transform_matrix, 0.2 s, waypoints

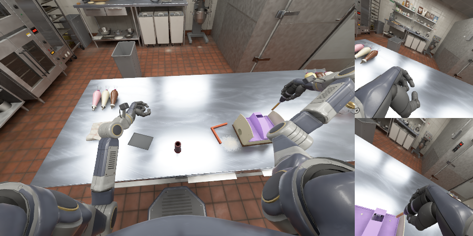R 540 -635 302, 7 3 -100, 98 -17 6, 27, tips 14 26 124, 24 68 125, 5 68 125, -10 43 56, -22 42 51. L 543 111 258, 37 -79 -49, -91 -42 0, 4, tips 17 -33 107, 18 -60 108, 6 -43 74, -10 -41 66, -22 -39 59. Base. Camera 108 -8 748, 59 -4 -80, -7 -100 0
right matrix: 0.172 0.983 0.067 0.540 0.984 -0.174 0.034 -0.635 0.045 0.060 -0.997 0.302; gripper: 0.027; thumb: 0.014 0.026 0.124; index: 0.024 0.068 0.125; middle: 0.005 0.068 0.125; ring: -0.010 0.043 0.056; little: -0.022 0.042 0.051
left matrix: 0.208 -0.907 0.367 0.543 -0.448 -0.422 -0.788 0.111 0.870 0.000 -0.494 0.258; gripper: 0.004; thumb: 0.017 -0.033 0.107; index: 0.018 -0.060 0.108; middle: 0.006 -0.043 0.074; ring: -0.010 -0.041 0.066; little: -0.022 -0.039 0.059
base: 0.000 0.000 0.000

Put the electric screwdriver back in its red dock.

right matrix: 0.174 0.982 0.070 0.539 0.984 -0.176 0.030 -0.635 0.042 0.064 -0.997 0.326; gripper: 0.012; thumb: 0.019 0.058 0.112; index: 0.021 0.052 0.120; middle: 0.005 0.054 0.119; little: -0.021 0.041 0.051
left matrix: 0.210 -0.907 0.365 0.543 -0.447 -0.421 -0.789 0.112 0.870 0.003 -0.494 0.282; gripper: 0.003; index: 0.018 -0.061 0.108; middle: 0.006 -0.044 0.074; ring: -0.010 -0.040 0.065; little: -0.021 -0.039 0.059
